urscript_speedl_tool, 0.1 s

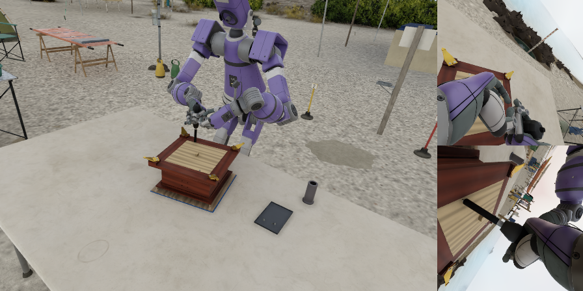R -86 502 1062, -47 12 -87, 88 7 -47, 0, tips 12 51 118, 20 32 117, 7 41 72, -10 39 69. L -34 471 1061, -72 35 61, 43 -46 78, 3, tips 18 -34 106, 18 -60 108, 7 -44 74, -10 -40 66. Base. Camera 763, 4 49 87, 100 -7 0

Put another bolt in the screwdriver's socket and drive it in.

speedl(in_tool([0.000, 0.000, 0.000, 0.00, 0.00, 0.00]), a=5) # right
rq_move(255) # right
set_thumb([0.000, 0.000, 0.000]) # right
set_index([0.000, 0.000, 0.000]) # right
set_middle([0.000, 0.000, 0.000]) # right
set_ring([0.000, 0.000, 0.000]) # right
speedl(in_tool([0.000, 0.000, 0.000, 0.00, 0.00, 0.00]), a=5) # left
rq_move(247) # left
set_thumb([0.000, 0.000, 0.000]) # left
set_index([0.000, 0.000, 0.000]) # left
set_middle([0.000, 0.000, 0.000]) # left
set_ring([0.000, 0.000, 0.000]) # left
set_base([0.000, 0.000, 0.00])
